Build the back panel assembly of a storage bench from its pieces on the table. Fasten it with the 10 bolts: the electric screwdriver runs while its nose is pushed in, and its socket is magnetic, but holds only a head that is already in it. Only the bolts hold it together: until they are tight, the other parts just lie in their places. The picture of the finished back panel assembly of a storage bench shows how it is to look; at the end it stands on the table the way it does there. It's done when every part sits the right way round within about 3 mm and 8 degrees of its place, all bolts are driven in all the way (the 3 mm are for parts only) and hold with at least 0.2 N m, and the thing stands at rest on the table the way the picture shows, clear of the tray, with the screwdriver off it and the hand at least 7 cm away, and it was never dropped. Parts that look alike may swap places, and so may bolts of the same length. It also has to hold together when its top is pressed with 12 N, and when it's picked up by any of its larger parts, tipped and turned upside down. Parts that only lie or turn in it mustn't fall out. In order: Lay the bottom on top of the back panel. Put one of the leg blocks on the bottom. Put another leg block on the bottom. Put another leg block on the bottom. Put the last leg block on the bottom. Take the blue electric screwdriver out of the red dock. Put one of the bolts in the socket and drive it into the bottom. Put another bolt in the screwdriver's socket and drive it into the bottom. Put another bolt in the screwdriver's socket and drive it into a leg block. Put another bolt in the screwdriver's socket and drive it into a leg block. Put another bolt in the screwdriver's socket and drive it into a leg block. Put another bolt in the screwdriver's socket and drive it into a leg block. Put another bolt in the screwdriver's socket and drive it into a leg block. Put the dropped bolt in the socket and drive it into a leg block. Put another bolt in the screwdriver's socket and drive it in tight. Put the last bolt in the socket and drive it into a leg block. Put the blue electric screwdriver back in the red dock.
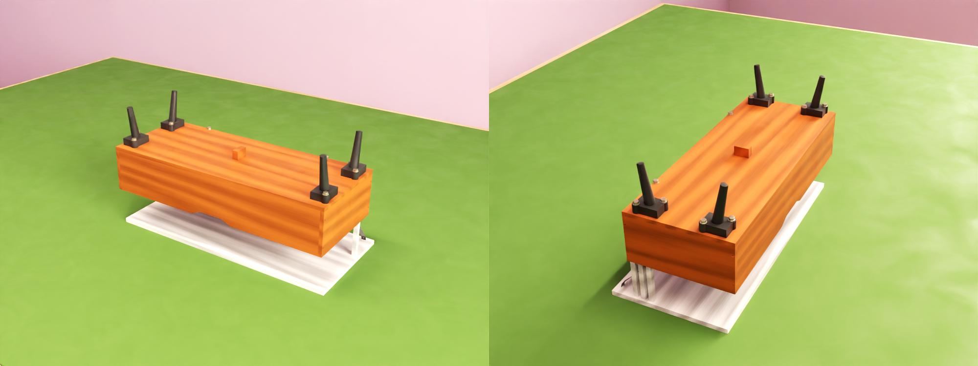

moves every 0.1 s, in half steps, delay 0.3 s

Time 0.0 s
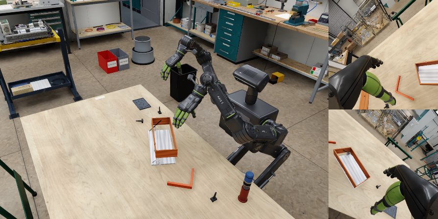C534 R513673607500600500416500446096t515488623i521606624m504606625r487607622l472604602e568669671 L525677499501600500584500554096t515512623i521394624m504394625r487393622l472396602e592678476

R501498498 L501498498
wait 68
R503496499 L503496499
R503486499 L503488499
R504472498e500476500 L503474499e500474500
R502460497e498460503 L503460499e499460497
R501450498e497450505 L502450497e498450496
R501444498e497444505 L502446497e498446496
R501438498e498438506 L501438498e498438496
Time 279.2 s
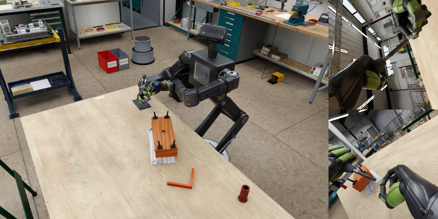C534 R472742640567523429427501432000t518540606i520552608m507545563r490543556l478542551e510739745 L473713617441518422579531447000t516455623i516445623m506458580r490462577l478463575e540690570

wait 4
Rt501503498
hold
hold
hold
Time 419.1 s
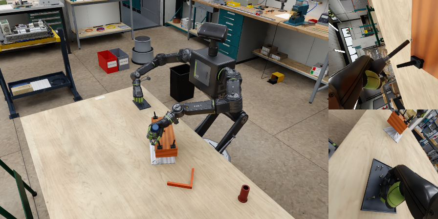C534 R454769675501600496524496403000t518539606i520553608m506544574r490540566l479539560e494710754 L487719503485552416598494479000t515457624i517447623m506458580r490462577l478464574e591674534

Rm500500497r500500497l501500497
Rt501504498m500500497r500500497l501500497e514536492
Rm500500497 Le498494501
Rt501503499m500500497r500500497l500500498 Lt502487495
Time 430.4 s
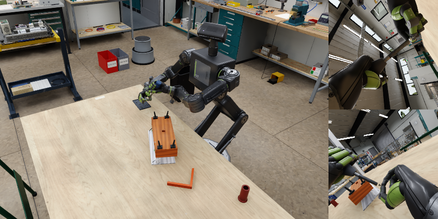C534 R472740638548517414417477449000t518539606i519552607m506545563r490543556l478542551e517737749 L474709622420493440556529422000t515457624i517447623m506458580r490462576l478464574e547695563

R504496500t500507497i501493495m500500501
R506494499t501511494i502489492r499500500
R506494499t502512494i503488491
R505494497t502513493i503487490
Rm500500499
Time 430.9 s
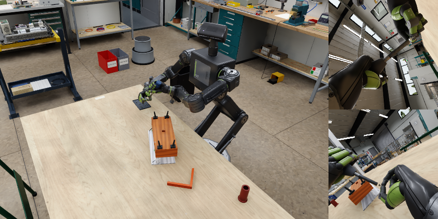C534 R472740638548517414417477449000t518539606i519552607m506545563r490543556l478542551e517737749 L474709622420493440556529422000t515457624i517447623m506458580r490462576l478464574e547695563

R503494498
hold
R506494499r500501499
R506494499502500499500
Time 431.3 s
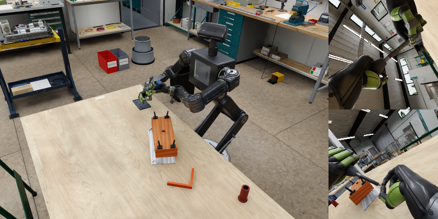C534 R473740638548517414417477449000t518540606i519552608m506545563r490543556l478542551e517737749 L474709622420493440556529422000t515457624i517447623m506458580r490462576l478464574e547695563

R505492497504502500500
R505490497507504500500
R506488499510504501500
R507488496510504501500 Lt502487495
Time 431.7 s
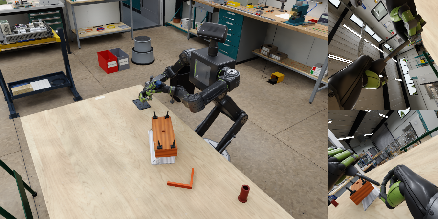C534 R473739638548518414417478449000t518540606i519552608m506545563r490543556l478542551e516735751 L474709622420493440556529422000t515457624i517447623m506458580r490462576l478464574e547695562

R509484495510504501500
R510484497507502500500i503487491
R508484498 L501500502
R507484496
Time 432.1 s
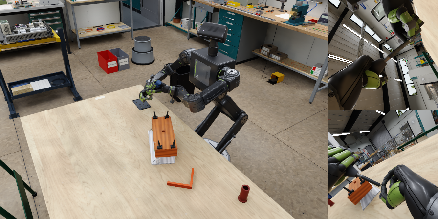C534 R473738637546524414416481450000t516540606i519551607m506545563r490543556l478542551e512730754 L474709622420494440556529422000t515457624i517447623m506458580r490462576l477464574e547695562

Rt503514492i502488492
R507490496i503488492
hold
R506490494
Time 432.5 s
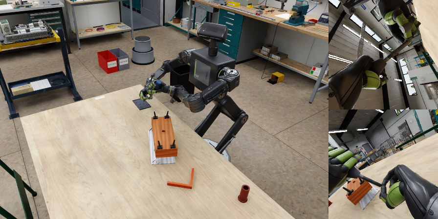C534 R474737637545527415415483450000t517541606i519550607m506545563r490543556l478542551e509725756 L473709622420494440556529422000t515457624i517447623m506458580r490462576l477464574e547694562

Rt503512492
Rt502511493i502489493
Rt502510494i502490494m500500501r500499501
Rt502509495i502492495m500500502l501499501
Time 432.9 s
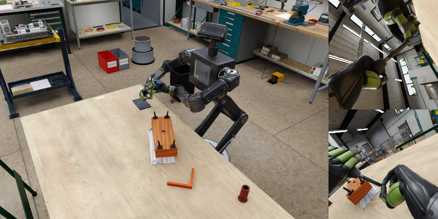C534 R474736637545526415415483450000t517541606i519550607m506545563r490543556l478542551e509725756 L473709622420494440556528422000t515457624i517447623m506458580r490462576l477464574e547694562

Rt502508496r500499502
Rt502507496i501494496m500500502l501499502
Rt502506497i501494497m500500502r500500502
Rm500500502
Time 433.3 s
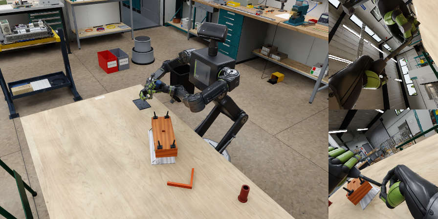C534 R474736637545526415415483450000t517541606i519550607m506545564r490542557l478541552e509725756 L473709622420494440556528422000t515457624i517447623m506458580r490462576l477464574e547694562

Rm500500502l500500501
Rt502507496i501494496r500499501
Ri501493496
Rt502508495
